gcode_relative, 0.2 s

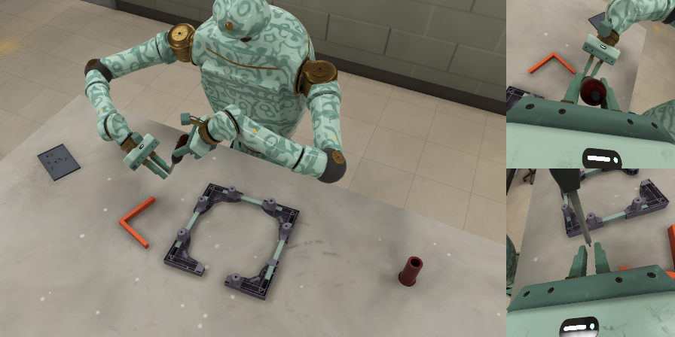R 503 -102 96, 0 81 -59, 100 -1 -1, 15. L 504 -28 242, 11 -75 -65, -97 -24 10, 32. Base. Camera 1201 548 1134, -60 -30 -74, -44 90 0

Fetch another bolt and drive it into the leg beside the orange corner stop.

T1 G91 G1 X-0.4 Y-12.4 Z4.0 A-0.9 B1.9 C-1.5 S15.1
T2 G91 G1 X4.6 Y3.6 Z3.7 A1.0 B0.5 C0.5 S21.6
